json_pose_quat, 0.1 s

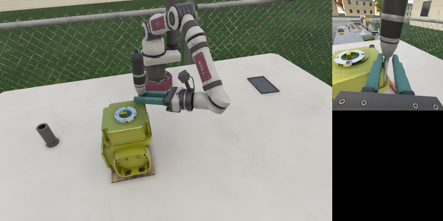R 374 -113 206, -48 -87 -10, -87 49 -6, 22. Camera 866 -125 561, -74 15 -65, 22 97 -4
{"arm": {"position": [0.374, -0.113, 0.206], "rotation": [0.568, 0.360, -0.649, 0.357], "gripper": 0.022}}

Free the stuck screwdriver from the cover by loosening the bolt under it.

{"arm": {"rotation": [0.571, 0.356, -0.648, 0.357]}}
